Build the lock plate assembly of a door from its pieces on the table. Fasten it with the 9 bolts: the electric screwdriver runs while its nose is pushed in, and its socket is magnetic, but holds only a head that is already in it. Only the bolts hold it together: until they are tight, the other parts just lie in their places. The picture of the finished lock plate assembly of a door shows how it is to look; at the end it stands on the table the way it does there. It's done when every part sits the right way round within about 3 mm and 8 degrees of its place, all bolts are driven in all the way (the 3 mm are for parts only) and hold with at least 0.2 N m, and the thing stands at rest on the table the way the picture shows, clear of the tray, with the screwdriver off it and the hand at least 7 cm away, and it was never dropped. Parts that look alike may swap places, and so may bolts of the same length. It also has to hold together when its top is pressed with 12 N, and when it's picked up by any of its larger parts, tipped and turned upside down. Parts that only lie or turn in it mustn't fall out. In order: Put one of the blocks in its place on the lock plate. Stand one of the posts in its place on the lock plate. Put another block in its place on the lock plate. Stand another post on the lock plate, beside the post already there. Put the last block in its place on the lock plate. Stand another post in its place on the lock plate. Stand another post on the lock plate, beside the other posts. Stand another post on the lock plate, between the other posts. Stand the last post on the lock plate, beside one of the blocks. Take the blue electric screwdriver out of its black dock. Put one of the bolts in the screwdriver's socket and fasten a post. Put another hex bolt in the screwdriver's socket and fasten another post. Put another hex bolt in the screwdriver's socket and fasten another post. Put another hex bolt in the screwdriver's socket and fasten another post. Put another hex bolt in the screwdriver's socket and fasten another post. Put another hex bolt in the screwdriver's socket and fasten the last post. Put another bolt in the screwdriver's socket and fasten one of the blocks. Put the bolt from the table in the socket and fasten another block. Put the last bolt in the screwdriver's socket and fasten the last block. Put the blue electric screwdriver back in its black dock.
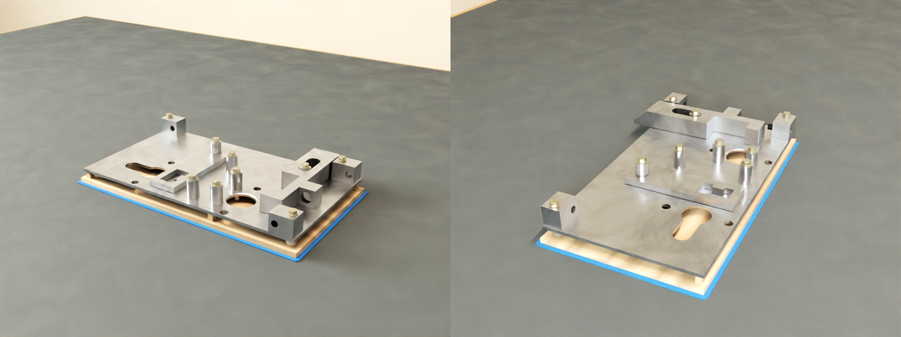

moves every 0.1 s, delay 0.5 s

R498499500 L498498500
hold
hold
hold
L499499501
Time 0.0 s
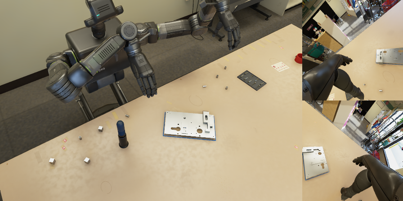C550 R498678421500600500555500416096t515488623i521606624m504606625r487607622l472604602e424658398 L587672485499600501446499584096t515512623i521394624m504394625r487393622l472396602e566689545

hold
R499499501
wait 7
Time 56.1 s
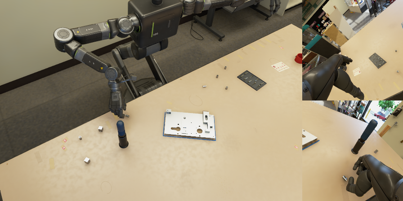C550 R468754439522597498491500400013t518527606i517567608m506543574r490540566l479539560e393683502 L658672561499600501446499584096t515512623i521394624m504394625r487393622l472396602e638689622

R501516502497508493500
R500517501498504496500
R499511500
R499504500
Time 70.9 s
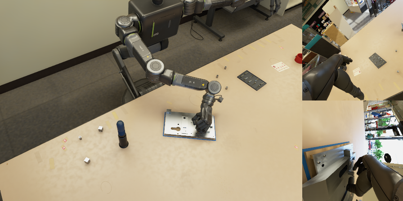C550 R558758419434572479531500405011t517528607i517566608m507543573r490540565l479539558e507710475 L658672561499600501446499584096t515512623i521394624m504394625r487393622l472396602e638689622

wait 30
R499498500t500498500i500503500
R499491500t500496500i500504500
R498483501
R491477503501502496500
R481476506503504492500
R468480510504505488500
R457485514504506486500e444502478
R449490515504506486500
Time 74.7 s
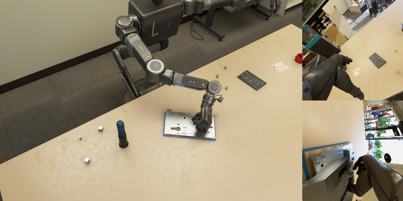C550 R559756419434572479531500405016t517525607i517569608m507543574r490540566l479539560e506709474 L658672561499600501446499584096t515512623i521394624m504394625r487393622l472396602e638689622

R446492515504507486500
R446495514503507487500
R445496513503506487500e436505499
R444498512503506487500
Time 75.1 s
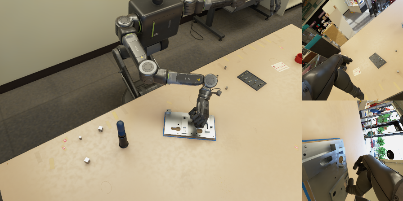C550 R550748423443581485526500403017t517524607i517570608m507543574r490540566l479539560e489708466 L658672561499600500446499584096t515512623i521394624m504394625r487393622l472396602e638689622

R443498512503506487500
R444499510502506487500
R447500507502505487500
R446501505502505487500
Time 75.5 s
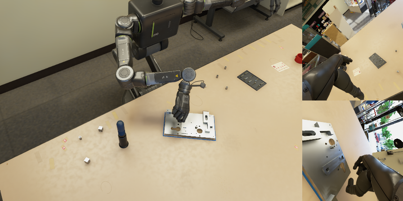C550 R529745429459591492517499402017t517524607i517570608m507543574r490540566l479539560e461711463 L658672561499600500446499584096t515512623i521394624m504394625r487393622l472396602e638689622

R446501502502506487500
R445500500501506487500
R445500498501506487500
R446500497500506486500
